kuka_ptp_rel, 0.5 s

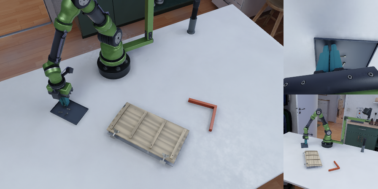R joints 54 22 -18 131 9 32 -53, 116 -294 19, 4 -2 -100, 64 77 1, 6. Camera 854 -260 967, -53 26 -81, 45 90 0

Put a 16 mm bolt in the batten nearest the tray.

PTP_REL {A1 -15.48, A2 2.70, A3 -6.67, A4 -13.58, A5 -15.84, A6 34.65, A7 23.11}
GRIP(0.0)
